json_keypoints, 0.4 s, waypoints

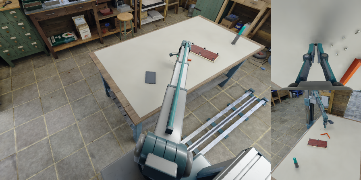R 617 -724 34, 5 8 -100, 86 -51 0, 6. Base. Camera 18 130 902, 51 -33 -79, -54 -84 0
{"arm": {"points": [610.7, -734.2, 153.2, 605.7, -717.7, 33.7, 628.0, -731.0, 33.8]}, "base": [0.0, 0.0, 0.000]}

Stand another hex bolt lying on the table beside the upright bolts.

{"arm": {"points": [608.2, -736.3, 143.7, 606.8, -719.2, 24.6, 624.0, -729.4, 24.6]}, "base": [0.0, -0.2, 0.000]}
